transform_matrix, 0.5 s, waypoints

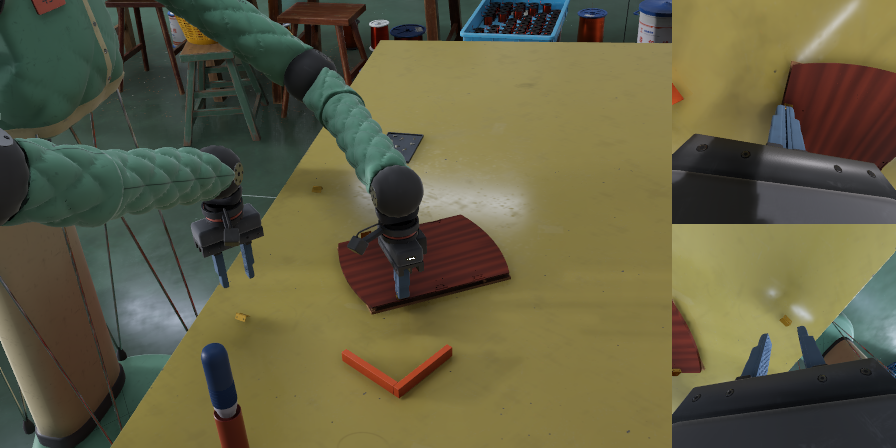R 498 -190 868, 0 0 -100, -71 -71 0, 38. L 774 -93 795, 0 0 -100, -53 85 0, 0. Camera 1040 -1171 1655, -28 80 -54, 96 28 -9
right matrix: 0.709 -0.705 0.004 0.498 -0.705 -0.709 0.003 -0.190 0.001 -0.005 -1.000 0.868; gripper: 0.038
left matrix: -0.849 -0.529 0.002 0.774 -0.529 0.849 -0.003 -0.093 0.000 -0.004 -1.000 0.795; gripper: 0.000

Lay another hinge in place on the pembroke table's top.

right matrix: 0.703 -0.711 0.003 0.498 -0.711 -0.703 0.004 -0.190 -0.001 -0.005 -1.000 0.868
left matrix: -0.847 -0.531 -0.002 0.771 -0.531 0.847 -0.004 -0.093 0.004 -0.002 -1.000 0.792; gripper: 0.014
